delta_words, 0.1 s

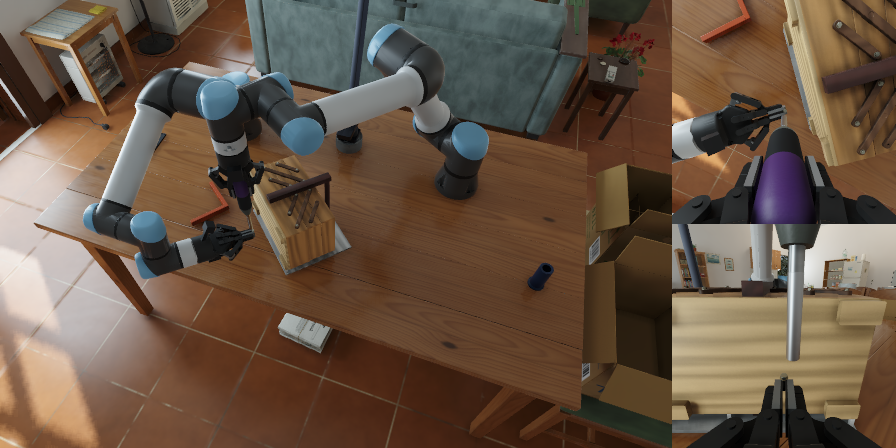R -256 1049 748, 89 11 44, 44 -1 -90, 2. L -236 847 750, 0 100 0, 98 0 18, 35. Camera 1169, 0 80 60, 100 0 0

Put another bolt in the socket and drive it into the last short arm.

R right 3 near 4 cw 1 close 2 L up 1 tipaway 0 close 10
